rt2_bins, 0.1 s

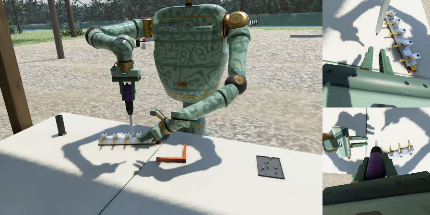R 471 -118 297, 1 2 -100, 32 -95 -1, 32. L 465 -62 111, 0 -83 -56, -100 0 0, 15. Base. Camera 1300 437 618, -84 -41 -35, -42 91 -4

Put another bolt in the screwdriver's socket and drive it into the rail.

0 123 122 130 128 128 124 255 122 146 128 134 129 127 221 128 128 128
